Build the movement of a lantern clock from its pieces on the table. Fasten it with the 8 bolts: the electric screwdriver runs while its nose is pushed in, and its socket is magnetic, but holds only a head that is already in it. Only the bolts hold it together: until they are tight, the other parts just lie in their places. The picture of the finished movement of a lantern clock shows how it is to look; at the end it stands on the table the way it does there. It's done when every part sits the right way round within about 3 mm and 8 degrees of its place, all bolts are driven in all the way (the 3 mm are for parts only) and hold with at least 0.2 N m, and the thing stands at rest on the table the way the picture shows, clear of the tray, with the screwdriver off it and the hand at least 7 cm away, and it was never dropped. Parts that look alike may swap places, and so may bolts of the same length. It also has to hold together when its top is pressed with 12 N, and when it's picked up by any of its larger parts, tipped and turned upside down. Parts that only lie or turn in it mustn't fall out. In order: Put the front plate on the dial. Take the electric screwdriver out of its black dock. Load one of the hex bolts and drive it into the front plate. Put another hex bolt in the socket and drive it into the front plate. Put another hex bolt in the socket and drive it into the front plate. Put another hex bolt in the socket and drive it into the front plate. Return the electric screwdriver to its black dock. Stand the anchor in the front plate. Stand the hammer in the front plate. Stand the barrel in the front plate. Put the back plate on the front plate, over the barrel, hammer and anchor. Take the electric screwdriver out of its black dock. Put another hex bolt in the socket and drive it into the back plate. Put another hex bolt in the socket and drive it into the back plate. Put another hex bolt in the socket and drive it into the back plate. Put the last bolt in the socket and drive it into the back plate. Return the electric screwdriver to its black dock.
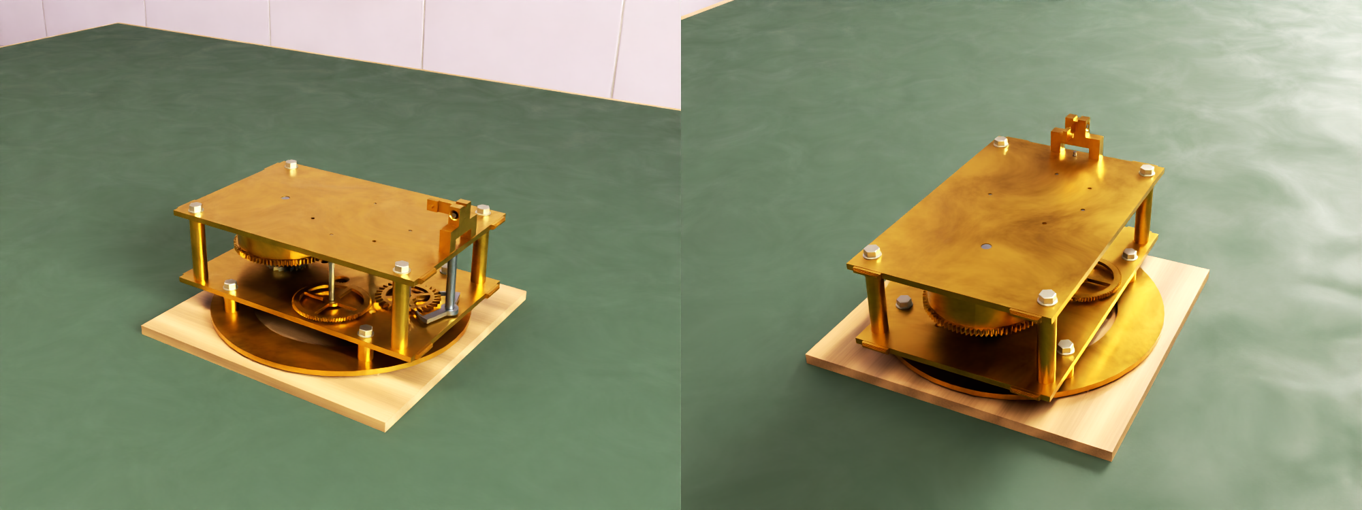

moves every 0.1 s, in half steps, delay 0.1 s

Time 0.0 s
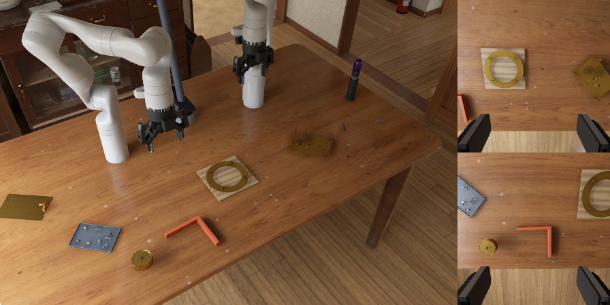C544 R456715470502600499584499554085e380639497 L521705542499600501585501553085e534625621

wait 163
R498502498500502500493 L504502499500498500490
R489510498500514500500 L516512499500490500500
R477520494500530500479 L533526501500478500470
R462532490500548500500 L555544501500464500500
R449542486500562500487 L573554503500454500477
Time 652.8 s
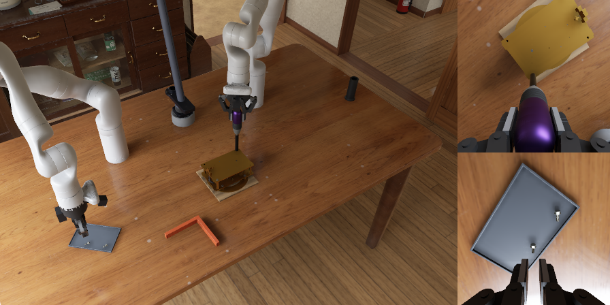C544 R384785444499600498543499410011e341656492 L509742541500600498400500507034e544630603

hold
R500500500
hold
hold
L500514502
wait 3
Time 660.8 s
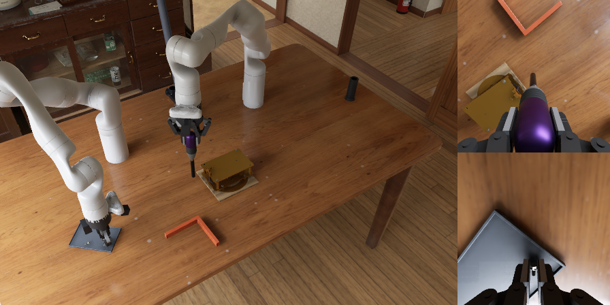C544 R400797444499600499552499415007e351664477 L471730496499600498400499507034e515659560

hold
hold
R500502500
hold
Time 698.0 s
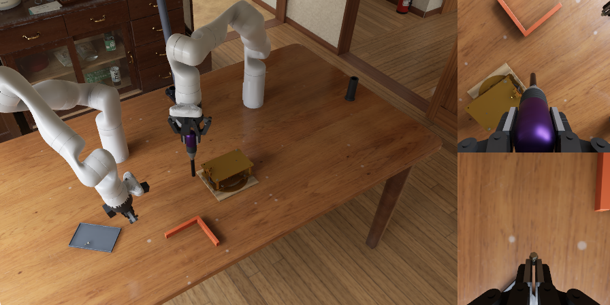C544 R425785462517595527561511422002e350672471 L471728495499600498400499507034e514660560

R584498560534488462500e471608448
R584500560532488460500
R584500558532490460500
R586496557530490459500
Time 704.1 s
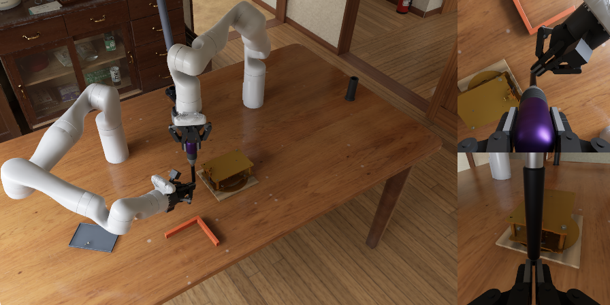C544 R469782493557541571578499438003e349729454 L470736495499600499403499477034e513658562

L496502501500430498500e450486528
L498502500500430498500e450488528
L498502500500430498500e448494527
L498502500498430498500e446494527
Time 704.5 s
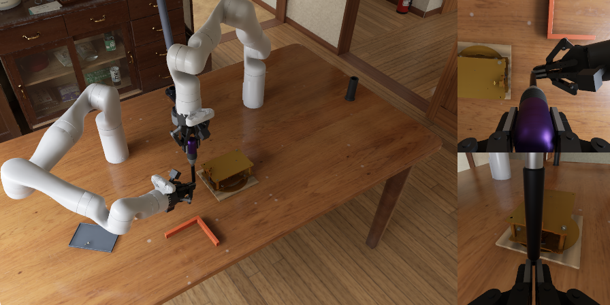C544 R470782493557541571578499438002e349729454 L470735495500600499427499431034e502655567

L500502500498432498500e447500523
L498498500500448498500e458504515
L500500500500474498500
R500500500
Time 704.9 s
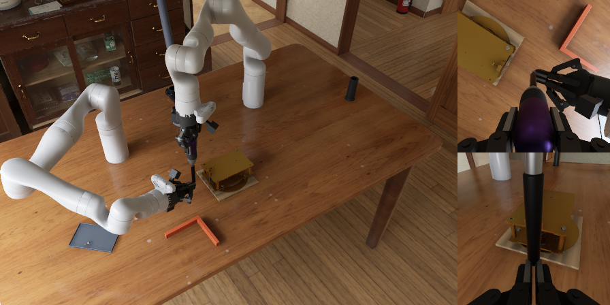C544 R470782493557540571578499438002e349729454 L469736495501600499462499407034e495656570

hold
hold
hold
hold
hold
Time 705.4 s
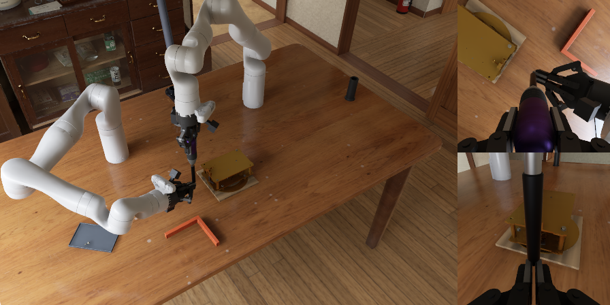C544 R470782493557540571578499438002e349729454 L469736495501600499463499407034e495656570

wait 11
R500500500500500500509
hold
R500500500500500500514
R500500500500500500504
R500500500
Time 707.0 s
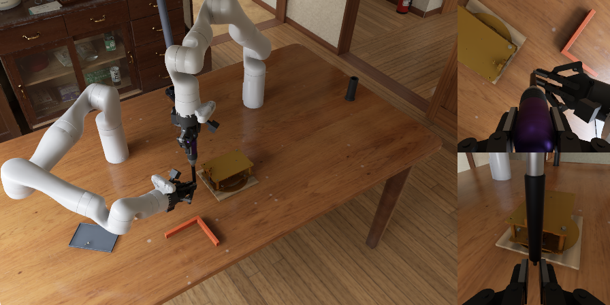C544 R470782493557540571578499438019e349729454 L470736495502600499463499407034e495656570

hold
hold
hold
L498496500
L500494500
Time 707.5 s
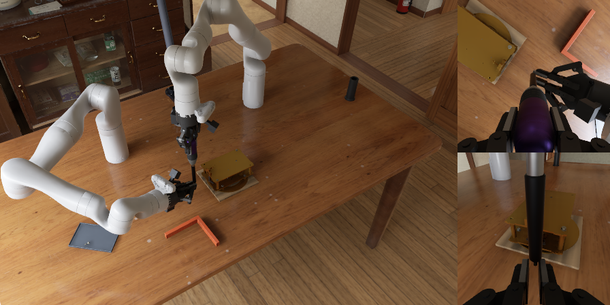C544 R470782493557540571578499438010e349729454 L469736495502600499463499407034e494656570

L500488500
L500480500
L500472498
L500470498
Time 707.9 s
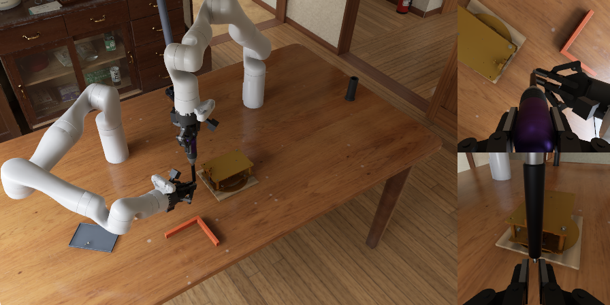C544 R470782493557540571578499438010e349729454 L469733495502600499463499407034e495656570

L502476500
L500484500
L500490502
hold
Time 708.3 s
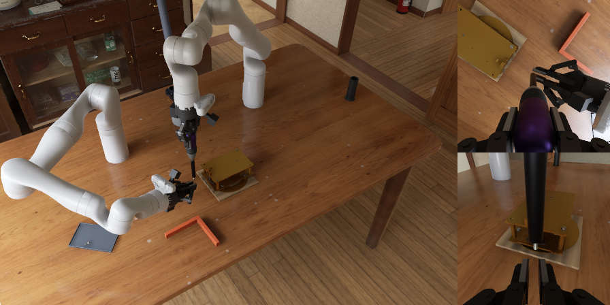C544 R470782493557540571578499438010e349729454 L469729495502600499463499407034e495656570

L500498500
hold
hold
hold
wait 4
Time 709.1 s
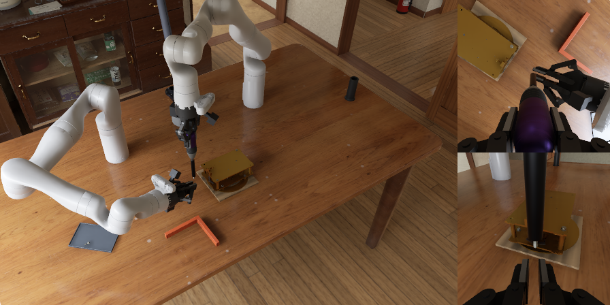C544 R470782493557540571578499438010e349729454 L469729495502600499463499407034e495656570

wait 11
R496500499503502504500 L501496506
R487500494506508513500 L505494517
R475500486511514529500e487456506 L510492535
R464500479517522544500 L517496556
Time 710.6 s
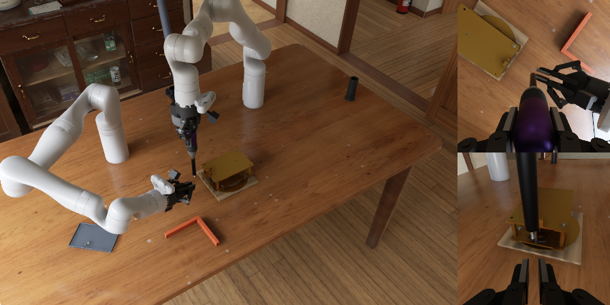C544 R467782491557543570574510434010e348724454 L470728499502600499463499407034e496652573

R454500475521530553500 L524498573
R449500474521534557500 L526498585
R447502472521536557500 L525502583500500500500
R447500472521540557500 L521516572
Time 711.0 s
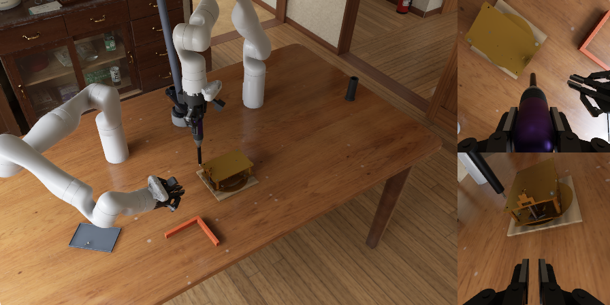C544 R456782486553555565545546424010e346704458 L475729515501600498463498407034e501639590

R446498468521542555500 L516528550
R446498468521542553500 L506532523
R444500468518544552503 L501524506
R446500468518548552500 L500514500
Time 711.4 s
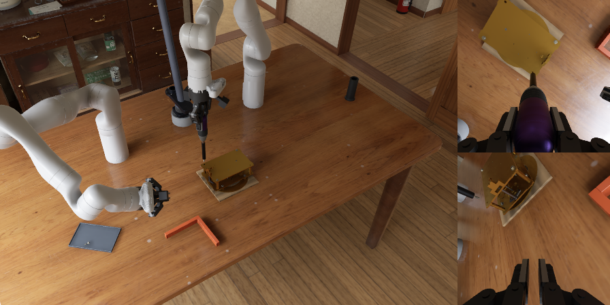C544 R444782480548566557497567425010e348684465 L477735521501600498463499407034e502636595

R447500470516550550500
R447500472516550548496
R447500472515550546500
R449500470515554546500
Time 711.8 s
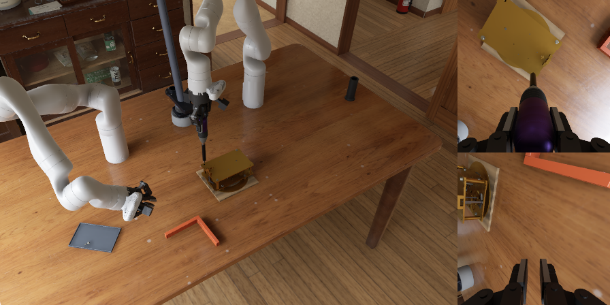C544 R432782474543576549448565444006e353668473 L477736522501600499463499407034e502637594

R449500470513556544500
R447500472511556543500e528446536
R445500472510558539500
R447498472510560537500
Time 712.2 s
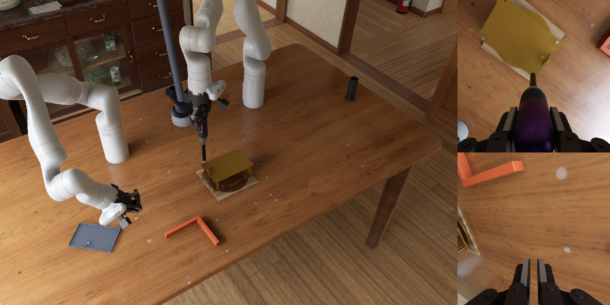C544 R421782468537584540414547480007e359657480 L477736521501600498463499407034e502637594

R447498470510560537500
R447498470508562535500
R446500468505564534500
R449500470505564530500
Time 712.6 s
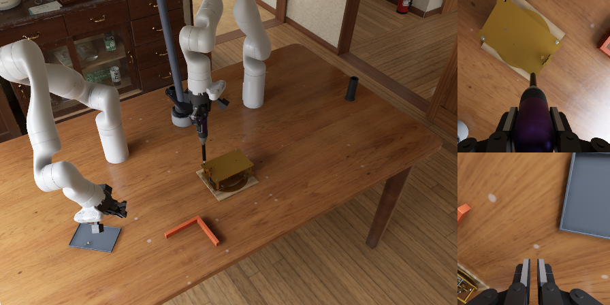C544 R410781461531591529406524525007e366649486 L477736522501600498463499407034e502637594

R451500471504562528500
R449502470502562526500
R451500471502562524500
R449500472501564522500
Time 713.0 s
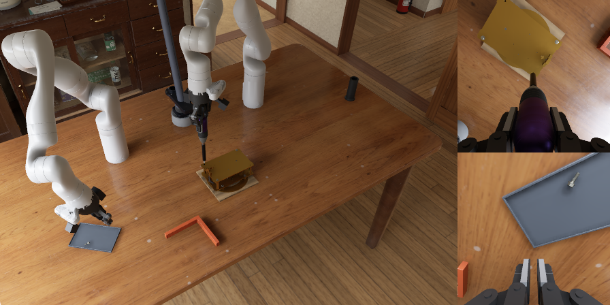C544 R400782455525595519425506566007e372644490 L477736522501600498463499407034e502637594

R451500473499566520500
R449504474499564518500
R454510475496558515500
R471524484498536511500e505506491
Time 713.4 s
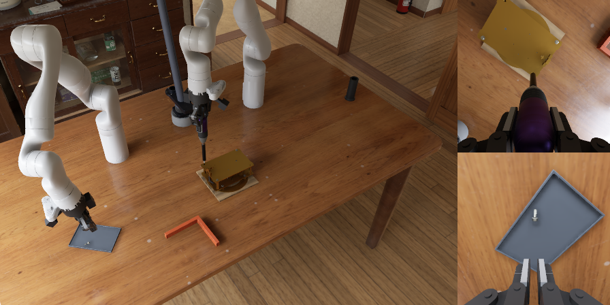C544 R390783448519598508463499593007e377642492 L477736522501600498463499407034e502637594

R491532493
R500526500
hold
hold
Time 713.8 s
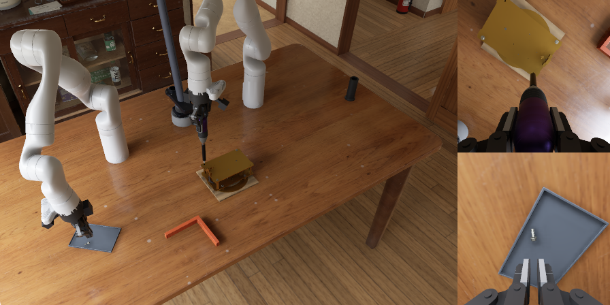C544 R389787448517598507468499595007e376644490 L477736522501600498463499407034e502637594

hold
hold
hold
hold
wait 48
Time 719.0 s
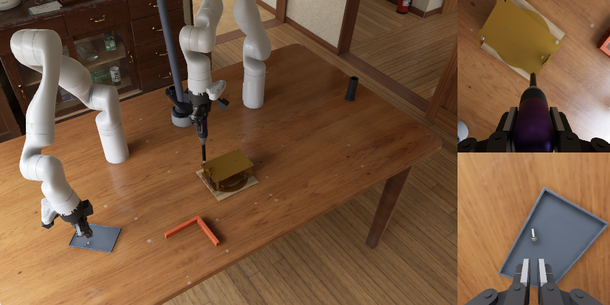C544 R389787448517598507468499595007e376644490 L477736522501600498463499407034e502637594

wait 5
R498494498498498502505 L500502500
R495484497495494509500 L500510500
R491478495493488517500 L498514500
R489482498492484524500 L498510500
R489494498493488521500 L498504500
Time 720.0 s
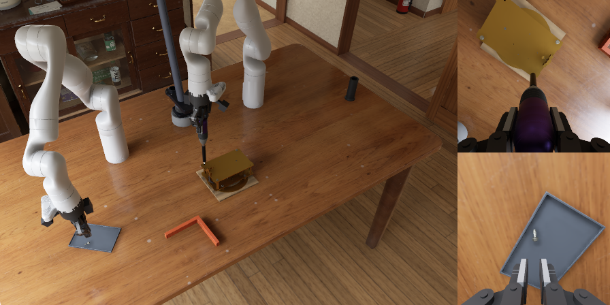C544 R388785447508600504462500593012e383640494 L477738521501600498463499407034e502637594

R496512499496494511500 L500502500
R498522500 L500502500
R498516500 L500502500
R500504500 L502502500
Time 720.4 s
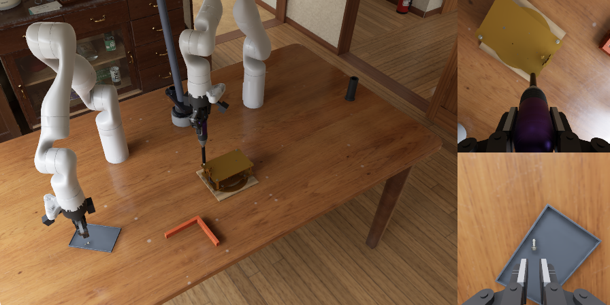C544 R386787447501600501458499591012e386641492 L477739522501600498463499407034e502637594

hold
hold
L500498498
hold
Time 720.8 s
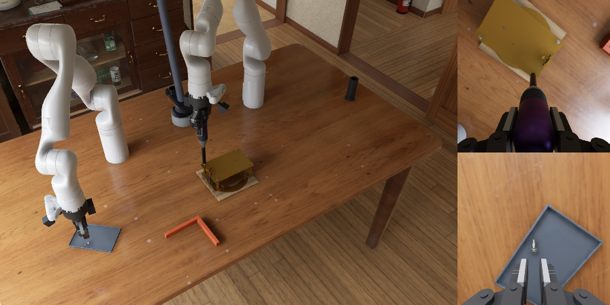C544 R386787447501600501458499591012e386641492 L477739521501600499463499407034e502637594

hold
hold
hold
L500498500
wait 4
L500500500
L500504500
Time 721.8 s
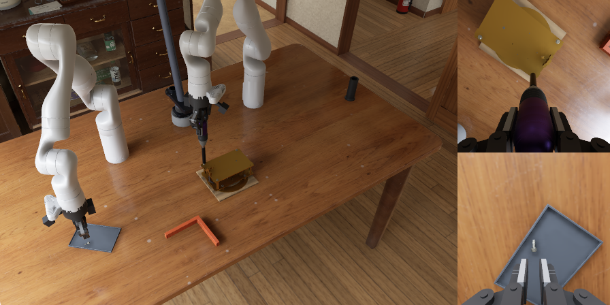C544 R386787447501600501458499591012e386641492 L477739521501600499463499407034e502637593

L500510500
L500514500
L500514500
L500514500
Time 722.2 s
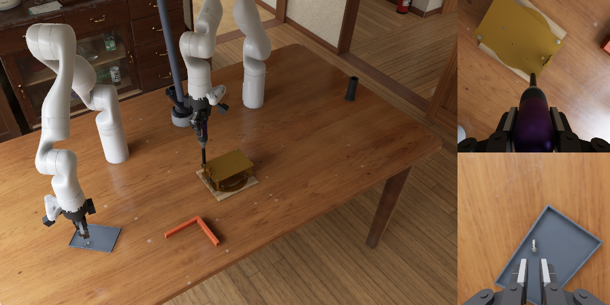C544 R386787447501600501458499591012e386641492 L477740521501600499463499407034e502638593

hold
hold
hold
hold
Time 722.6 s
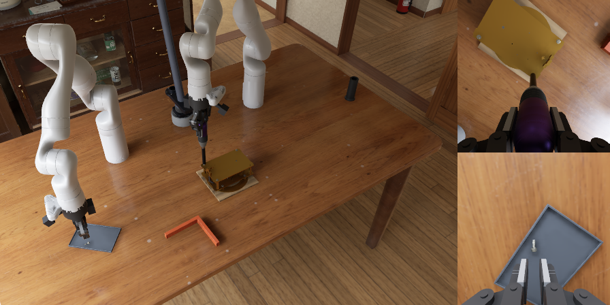C544 R386787447501600501458499591012e386641492 L477741521501600499463500407034e501638593

L500514500
L500516500
L500516500
L500516500
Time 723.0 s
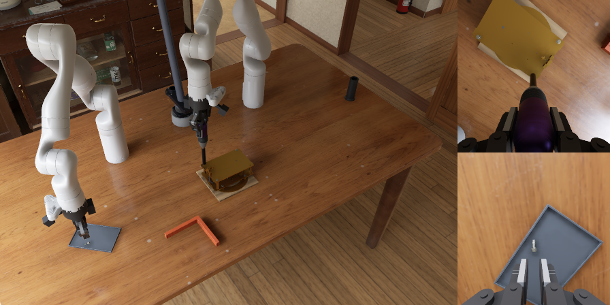C544 R386787447501600501458499591012e386641492 L477741521502600499463500407034e501638593

hold
L500516500
L500518500
hold
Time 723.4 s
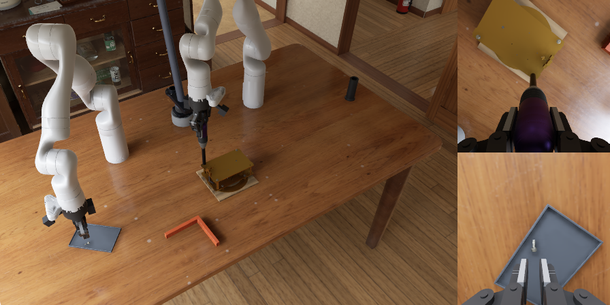C544 R386787447501600501458499591012e386641492 L477741521502600499463500407034e501638592

hold
hold
hold
hold
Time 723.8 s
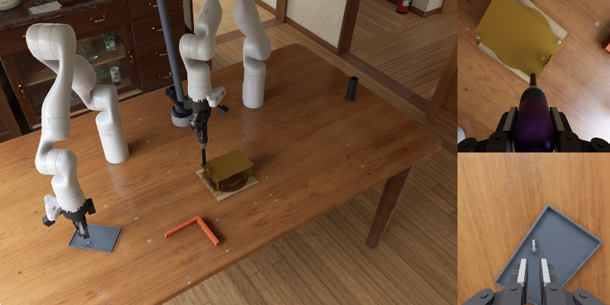C544 R386787447501600501458499591012e386641492 L477742521502600499463500407034e501638592

L500516502
L500518502
hold
hold
